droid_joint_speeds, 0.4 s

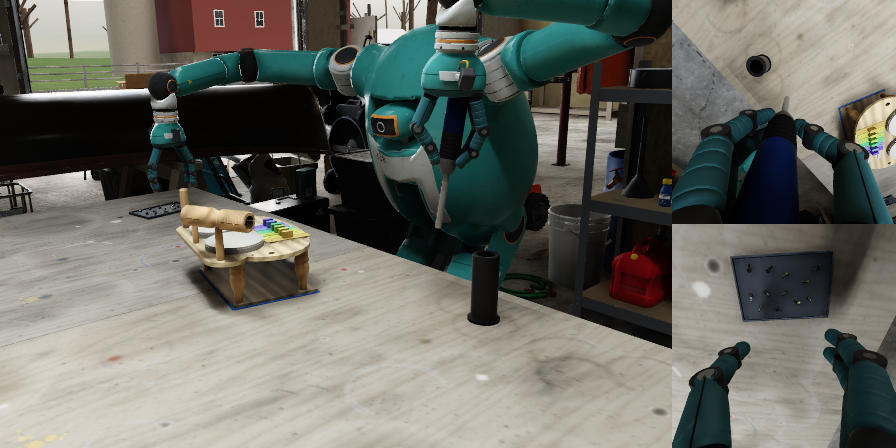R joints 74 90 -57 90 -85 81 10, 497 -458 93, 0 0 -100, -98 -18 0, 85, tips 0 -48 151, 12 54 151, -12 54 151. L joints 83 104 -49 105 -70 94 -11, 432 412 241, 0 -7 -100, 78 -62 5, 18, tips 0 18 145, 12 -17 146, -12 -17 147. Torso joints 416. Base. Camera 1105 1008 383, -59 -76 -26, -79 62 -3

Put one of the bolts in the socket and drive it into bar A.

[-0.03, -0.01, -0.01, 0.00, -0.01, -0.03, 0.00, 0.59, 0.000, 0.023, -0.014, 0.000, -0.024, -0.009, 0.000, -0.026, -0.009, 0.15, -0.36, 0.09, 0.20, 0.05, 0.01, 0.94, 0.98, 0.000, 0.000, 0.000, 0.000, 0.000, 0.000, 0.000, 0.000, 0.000, 0.000, 0.000, 0.000, 0.000]
